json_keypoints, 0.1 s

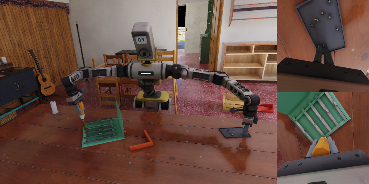R 483 -345 909, -1 26 -96, 100 6 1, 33. L 354 642 779, 0 0 -100, -95 32 0, 9. Base. Camera 1347 304 1417, -89 -27 -37, -26 96 -6
{"right": {"points": [484.3, -376.4, 1024.8, 456.6, -346.4, 908.9, 509.0, -343.0, 909.2]}, "left": {"points": [354.4, 642.6, 898.6, 340.8, 646.8, 778.5, 368.1, 637.6, 778.6]}, "base": [0.0, 0.0, 0.000]}

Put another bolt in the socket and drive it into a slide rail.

{"right": {"points": [484.1, -376.3, 1025.8, 461.5, -346.1, 909.9, 504.0, -343.3, 910.1]}, "left": {"points": [354.3, 642.2, 894.4, 340.4, 646.7, 774.4, 368.3, 637.4, 774.4]}}
